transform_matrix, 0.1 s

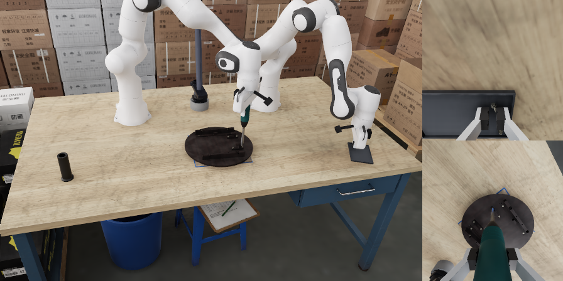R 451 87 218, 1 1 -100, 74 -67 0, 36. L 520 625 20, 0 0 -100, -90 44 0, 9. Camera 1710 -426 961, -80 23 -56, 26 97 4
right matrix: 0.668 0.744 0.011 0.451 0.744 -0.668 0.015 0.087 0.018 -0.002 -1.000 0.218; gripper: 0.036
left matrix: -0.442 -0.897 -0.004 0.520 -0.897 0.442 0.002 0.625 0.000 0.004 -1.000 0.020; gripper: 0.009

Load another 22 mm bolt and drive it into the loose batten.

right matrix: 0.668 0.744 0.010 0.451 0.744 -0.668 0.014 0.087 0.017 -0.002 -1.000 0.219; gripper: 0.027
left matrix: -0.442 -0.897 -0.003 0.520 -0.897 0.442 0.002 0.625 -0.001 0.004 -1.000 0.022; gripper: 0.010
